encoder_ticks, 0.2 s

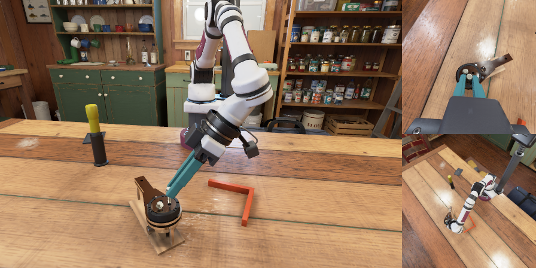R joints -17 49 77 -60 76 95, 495 3 125, 11 -56 -82, -98 -19 0, 13. Camera 861 99 395, -92 -10 -38, -12 99 1
1860,2605,2926,1360,2911,3133,13

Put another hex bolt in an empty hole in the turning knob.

1862,2614,2920,1361,2914,3126,0
